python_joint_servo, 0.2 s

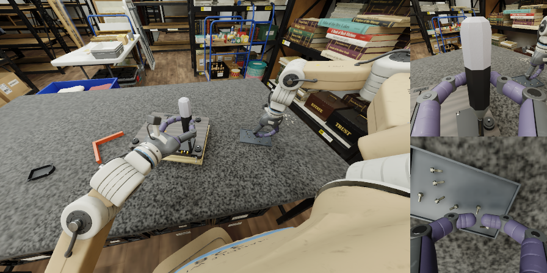R joints 118 69 -127 97 -73 3 -129, 366 -509 780, 7 -4 -100, -41 -91 1, 5, tips 0 -11 130, 0 11 131. L joints 31 -6 -45 113 -20 -48 119, 421 -152 984, 57 -81 -11, -82 -57 1, 25, tips 0 21 145, 0 -21 146. Torso joints 385. Base. Head -29 46. Camera 103 -43 1255, 61 -34 -72, -49 -87 0
right.servo_j([2.064, 1.201, -2.220, 1.691, -1.271, 0.050, -2.257])
right.gripper.move(0.005)
right.move_thumb(0.000, -0.011, 0.130)
right.move_index(0.000, 0.011, 0.131)
left.servo_j([0.538, -0.105, -0.783, 1.968, -0.346, -0.839, 2.083])
left.gripper.move(0.025)
left.move_thumb(0.000, 0.021, 0.145)
left.move_index(0.000, -0.021, 0.146)
torso.move(0.385)
base.move(0.000, 0.000, 0.000)
head.move(-0.513, 0.796)

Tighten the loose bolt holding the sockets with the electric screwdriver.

right.servo_j([2.065, 1.202, -2.220, 1.692, -1.272, 0.049, -2.257])
right.move_index(0.000, 0.010, 0.131)
left.servo_j([0.536, -0.105, -0.786, 1.964, -0.341, -0.835, 2.077])
left.gripper.move(0.010)
left.move_thumb(0.000, -0.010, 0.130)
left.move_index(0.000, 0.023, 0.120)
